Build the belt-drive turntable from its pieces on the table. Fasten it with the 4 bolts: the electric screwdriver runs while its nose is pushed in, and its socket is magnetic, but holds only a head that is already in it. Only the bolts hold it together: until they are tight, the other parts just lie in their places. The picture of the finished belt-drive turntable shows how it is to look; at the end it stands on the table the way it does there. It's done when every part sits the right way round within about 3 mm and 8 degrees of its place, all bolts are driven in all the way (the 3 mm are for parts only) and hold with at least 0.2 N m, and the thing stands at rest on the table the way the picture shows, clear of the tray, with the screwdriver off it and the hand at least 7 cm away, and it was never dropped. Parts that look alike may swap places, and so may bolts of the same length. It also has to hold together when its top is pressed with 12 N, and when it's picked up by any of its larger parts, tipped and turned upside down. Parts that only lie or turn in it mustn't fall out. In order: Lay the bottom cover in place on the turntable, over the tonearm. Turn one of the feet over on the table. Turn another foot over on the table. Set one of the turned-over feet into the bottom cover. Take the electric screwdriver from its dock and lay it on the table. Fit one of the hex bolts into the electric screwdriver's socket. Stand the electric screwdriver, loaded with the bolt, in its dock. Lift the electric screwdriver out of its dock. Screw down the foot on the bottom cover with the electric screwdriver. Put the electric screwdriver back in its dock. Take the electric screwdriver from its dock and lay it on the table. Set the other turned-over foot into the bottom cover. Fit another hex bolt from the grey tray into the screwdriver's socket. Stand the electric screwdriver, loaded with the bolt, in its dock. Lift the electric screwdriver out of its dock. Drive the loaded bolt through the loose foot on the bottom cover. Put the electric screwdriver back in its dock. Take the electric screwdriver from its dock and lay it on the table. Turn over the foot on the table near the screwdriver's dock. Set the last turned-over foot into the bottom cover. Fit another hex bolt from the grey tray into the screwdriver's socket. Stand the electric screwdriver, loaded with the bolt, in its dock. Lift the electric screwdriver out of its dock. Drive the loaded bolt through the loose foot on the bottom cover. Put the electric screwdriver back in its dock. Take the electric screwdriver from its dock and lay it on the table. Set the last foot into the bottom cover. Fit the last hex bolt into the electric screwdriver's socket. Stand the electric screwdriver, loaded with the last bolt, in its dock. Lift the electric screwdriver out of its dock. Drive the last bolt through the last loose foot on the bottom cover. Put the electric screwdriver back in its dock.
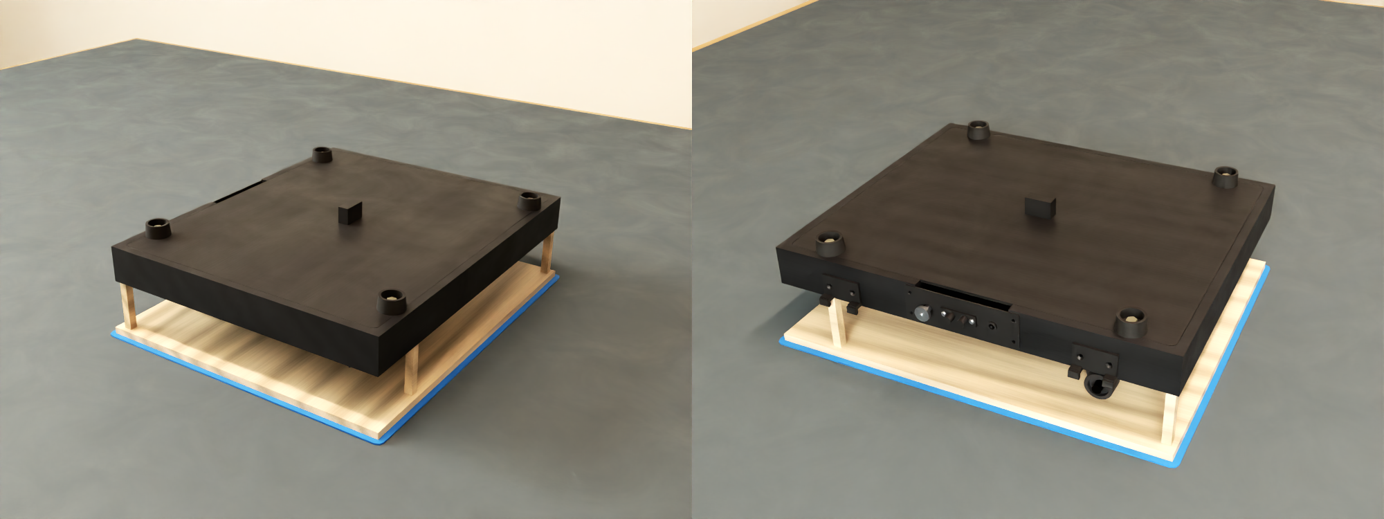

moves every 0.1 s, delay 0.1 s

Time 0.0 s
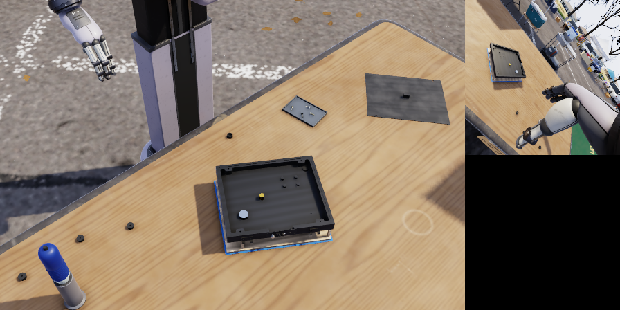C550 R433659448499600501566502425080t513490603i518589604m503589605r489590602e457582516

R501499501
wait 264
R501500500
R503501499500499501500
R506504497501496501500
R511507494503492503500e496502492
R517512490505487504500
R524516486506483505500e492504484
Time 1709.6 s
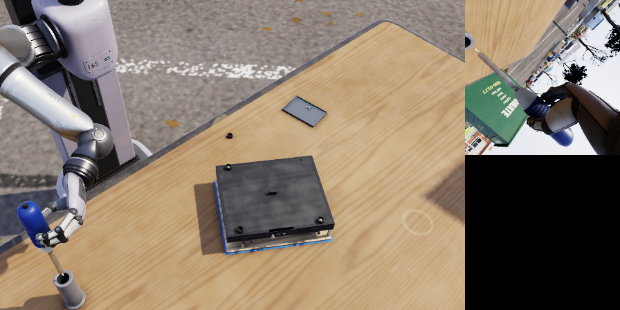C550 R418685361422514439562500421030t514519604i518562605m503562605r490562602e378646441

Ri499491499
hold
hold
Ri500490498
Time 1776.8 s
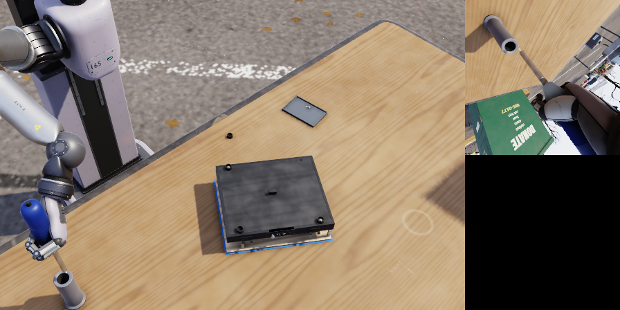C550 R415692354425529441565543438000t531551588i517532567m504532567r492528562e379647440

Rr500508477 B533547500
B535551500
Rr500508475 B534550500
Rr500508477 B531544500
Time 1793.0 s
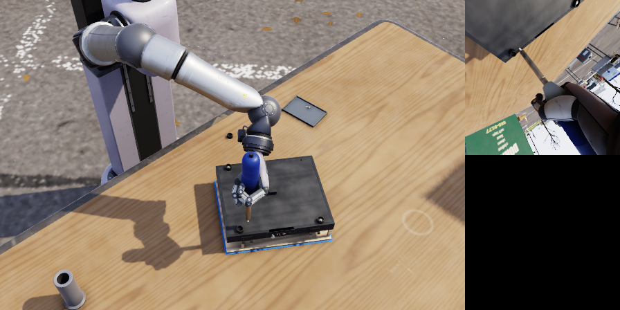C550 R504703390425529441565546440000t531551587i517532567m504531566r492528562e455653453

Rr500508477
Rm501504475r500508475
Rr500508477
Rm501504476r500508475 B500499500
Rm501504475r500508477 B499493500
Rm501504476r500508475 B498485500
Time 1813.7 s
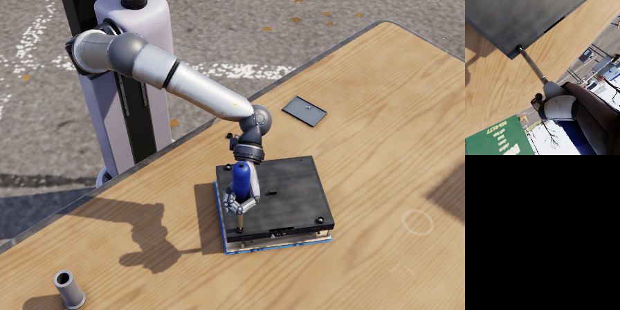C550 R499707387425529441565546440000t532551588i517532567m505531566r492528562e450656450

Rr500508476
Rr500508477
Rr501508476
Rr500508477
Rr500508476
Rr500508477
Rr500508476
Rr500508477
Rr500508476
Rr500508477
Rr501508476
Rr500508477
Rr500508476
Rr500508477
Rr500508476
Rr500508477
Rr501508476
Rr500508477
Rr500508476
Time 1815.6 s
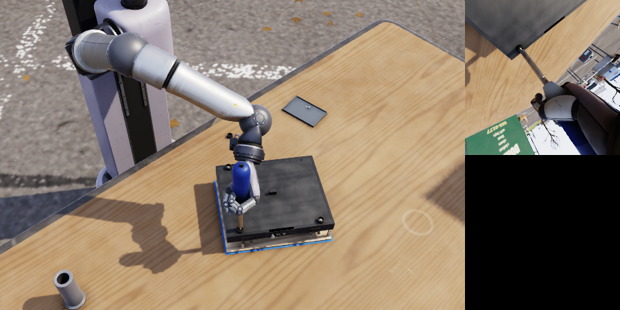C550 R499707387425529441565546440000t532551588i517532567m505531566r492528562e450656450

Rr500508477
Rr500508476
Rr500508477
Rr500508476
Rr500508477
Rr501508476
Rr500508477
Rr500508476
Rr500508477
Rr500508476
Rr500508477
Rr501508476
Rr500508477
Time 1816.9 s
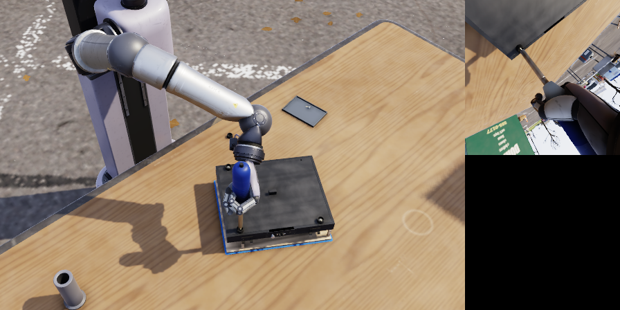C550 R499707387425529441565546440000t532551588i517532567m505531566r492528562e450656450

Rr500508476
Rr500508477
Rr500508476
Rr500508477
Ri500506476r500508476
Rr500508477
R500499501r501508476
R500501501r500508477
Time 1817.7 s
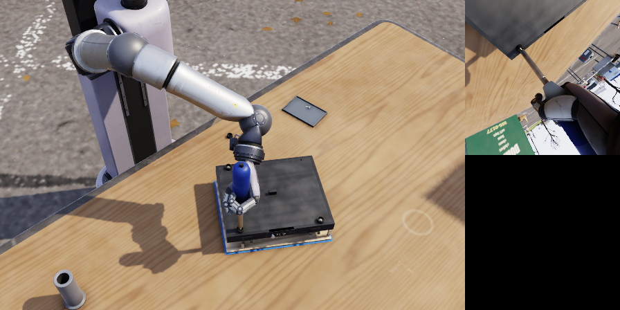C550 R499707387425529441565546440000t532551588i517532567m505531566r492528562e450656450

R500504502r500508476e500506500
R500498501r500508477e500500500
R500498501r500508476
Rr500508477
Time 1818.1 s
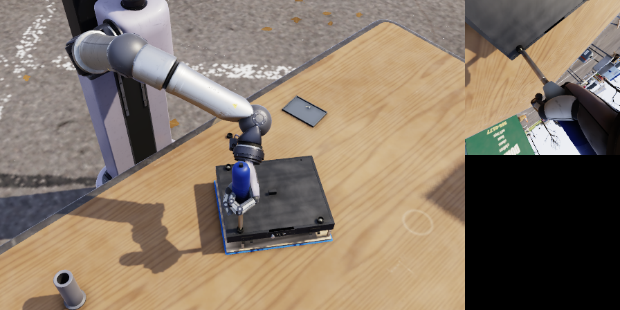C550 R499707387425530441566546440000t532551588i517532567m505531566r492528562e450657450

Rr501508476
Rr501508477
Rr501508476
Rr500508477
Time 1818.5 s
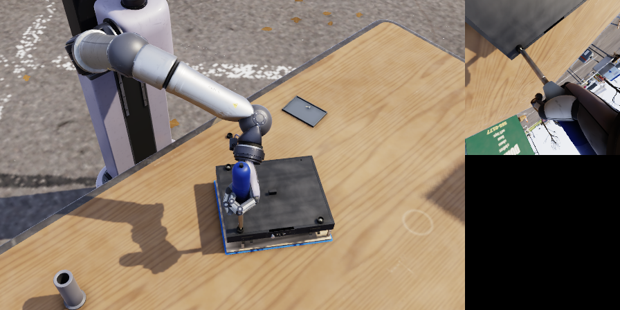C550 R499707387425529441566546440000t532551588i517532567m505531566r492528562e450657450

Rr500508475
Rr500508477
Rr500508476
Rr500508477
Rr500508476
Rr500508477
Rr500508476
Rr500508477
Rr500508476
Rr500508477
Rr500508476
Rr500508477
Rr500508476
Rr500508477
Rr500508476
Rr500508477
Rr500508476
Rr500508477
Rr500508476
Rr500508477
Rr500508476
Rr500508477
Rr501508476
Rr500508477
Rr500508476
Rr500508477
Rr500508476
Rr500508477
Rr500508476
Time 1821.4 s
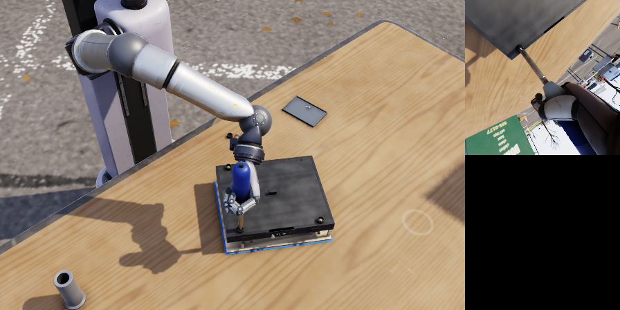C550 R499707387425529441566546440000t532551588i517532567m505531566r492528562e450657450

Rr500508477
Rr501508476
Rr500508477
Rr501508476
Rr500508477
Rr500508476
Rr500508477
Rr500508476
Rr500508477
Rr500508476
Rr500508477
Rr500508476
Rr500508477
Rr500508476
Rr500508477
Rr501508476
Rr500508477
Rr500508476
Rr500508477
Rr500508476
Rr500508477
Rr501508476
Rr500508477
Rr500508476
Rr500508477
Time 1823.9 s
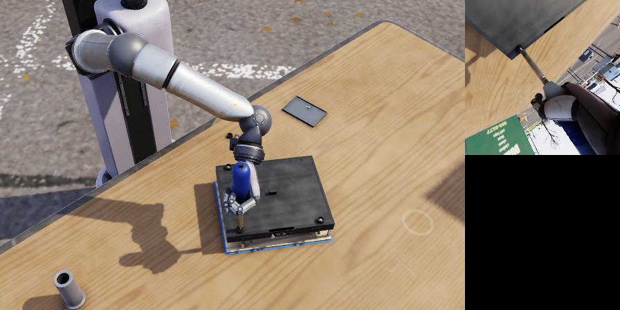C550 R499707387425529441565546440000t532551588i517532567m505531566r492528562e450657450

Rr500508476
Rr500508477
Rr501508476
Rr500508477
Rr500508476
Rr500508477
Rr500508476
Rr500508477
Rr501508476
Rr500508477
Rr500508476
Rr500508477
Rr500508476
Rr500508477
Rr501508476
Rr500508477
Rr500508476
Rr500508477
Rr500508476
Rr500508477
R500497502r501508476
R500496502r500508477
R500495502r500508476
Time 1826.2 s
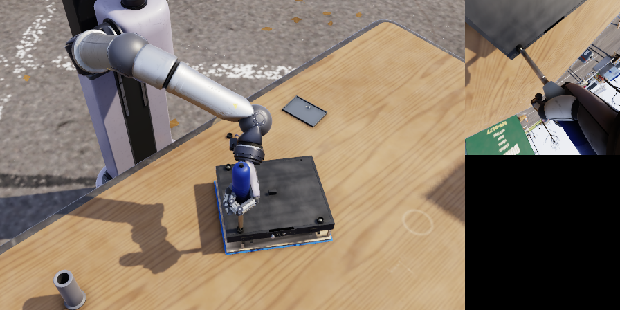C550 R499707387425529441565546440000t532551588i517532566m505531566r492528562e450656450

Rr500508477
Rr500508476
Rr500508477
Rr501508476
Rr500508477
Rr500508476
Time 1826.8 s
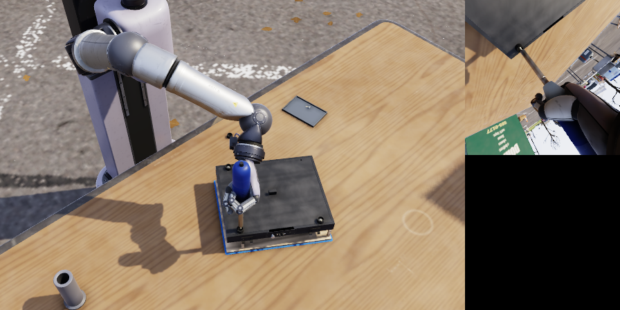C550 R499706387425529441565546440000t532551588i517532566m505531566r492528562e450656450

Rr500508477
Rr500508476
Rr500508477
Rr501508476
Rr500508477
Rr500508476 B500499500
Rr500508477 B500498500
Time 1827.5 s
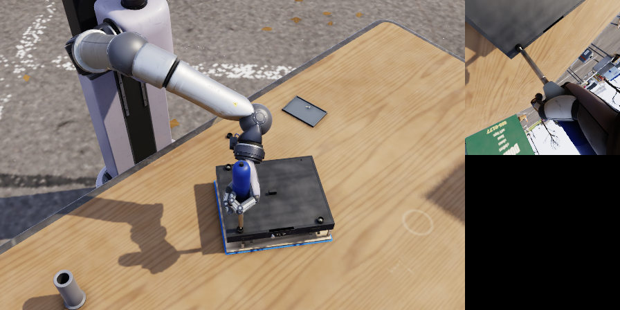C550 R499706387425529441565546440000t532551588i517532566m505531566r492528562e450656450

Rr500508476
Rr500508477
Rr501508476
Rr500508477
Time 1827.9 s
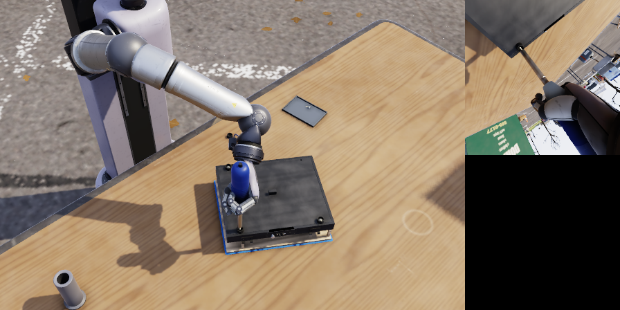C550 R499706386425529441565546440000t532551588i517532566m505531566r492528562e450656450

Rr500508476
Rr500508477
Rr500508476
Rr500508477
Rr501508476
Rr500508477
Rr501508476
Rr500508477
Rr500508476
Rr500508477
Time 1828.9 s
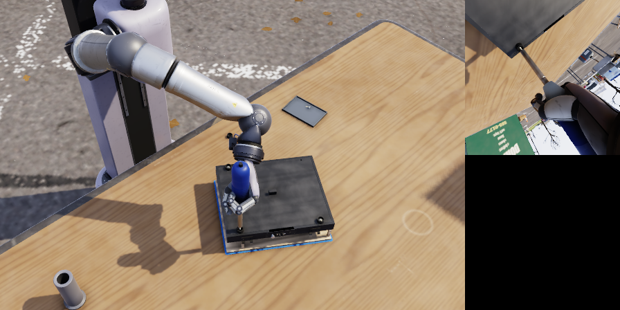C550 R499706386425529441565546440000t532551587i517532566m505531566r492528562e450656450

Rr500508476
Rr500508477
Rr500508476
Rr500508477
Rr500508476
R500501502r500508477
R500503502r501508476
R500506502r500508477e500508500
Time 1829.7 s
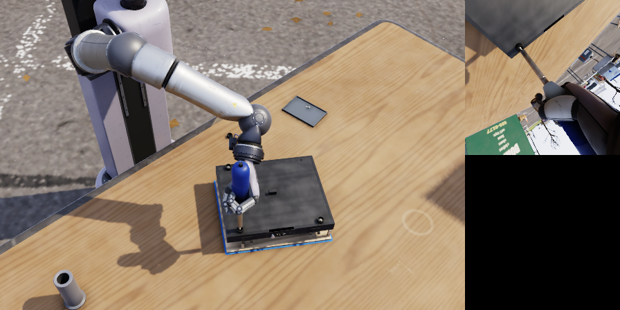C550 R499707387425529441565546440000t532551587i517532566m505531566r492528562e450656450

R500506501r500508476
R500498501r500508477e500500500
Rr501508476
Rr501508477
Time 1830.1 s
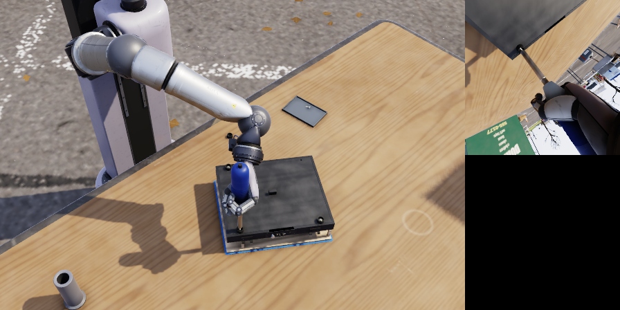C550 R499707386425530441566546440000t532551587i517532566m504531566r492528562e450657450

Rr500508476
Rr500508477
Rr500508476
Rr500508477
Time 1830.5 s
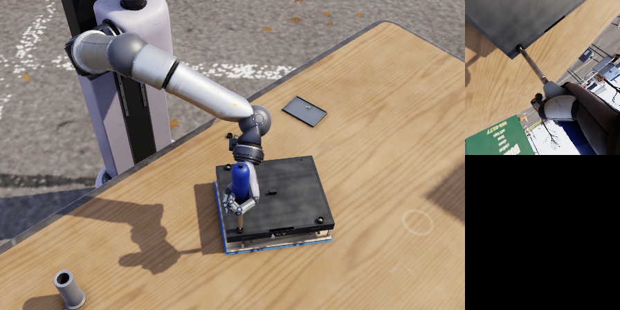C550 R499707386425529441565546440000t532551588i517532566m504531566r492528562e450657450

Rr500508476
Rr500508477
Rr500508476
Rr500508477
